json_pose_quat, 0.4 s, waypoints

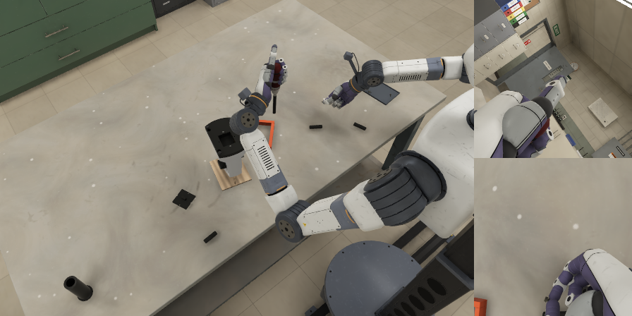R 578 -125 87, 20 84 -50, 47 -53 -71, 0, tips 18 40 106, 19 53 107, 6 44 68, -10 42 60, -21 40 55. L 535 85 425, -35 -92 18, -93 32 -15, 0, tips 68 -94 79, 22 -39 76, 5 -35 71, -11 -31 65, -29 -43 73. Base. Camera -72 686 1165, 49 -30 -81, -59 -80 -6
{"right": {"position": [0.578, -0.125, 0.087], "rotation": [0.458, -0.849, -0.162, -0.207], "gripper": 0.000, "thumb": [0.018, 0.040, 0.106], "index": [0.019, 0.053, 0.107], "middle": [0.006, 0.044, 0.068], "ring": [-0.010, 0.042, 0.060], "little": [-0.021, 0.040, 0.055]}, "left": {"position": [0.535, 0.085, 0.425], "rotation": [0.596, 0.321, -0.553, 0.485], "gripper": 0.000, "thumb": [0.068, -0.094, 0.079], "index": [0.022, -0.039, 0.076], "middle": [0.005, -0.035, 0.071], "ring": [-0.011, -0.031, 0.065], "little": [-0.029, -0.043, 0.073]}, "base": [0.000, 0.000, 0.000]}

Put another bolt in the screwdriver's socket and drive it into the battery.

{"right": {"position": [0.573, -0.050, 0.106], "rotation": [0.538, -0.768, -0.220, -0.268], "thumb": [0.018, 0.042, 0.105], "index": [0.020, 0.051, 0.106], "ring": [-0.010, 0.042, 0.059]}, "left": {"position": [0.534, 0.085, 0.425], "rotation": [0.595, 0.322, -0.554, 0.485], "thumb": [0.064, -0.096, 0.080], "index": [0.022, -0.039, 0.072], "middle": [0.005, -0.037, 0.065], "ring": [-0.011, -0.033, 0.061], "little": [-0.029, -0.044, 0.072]}}
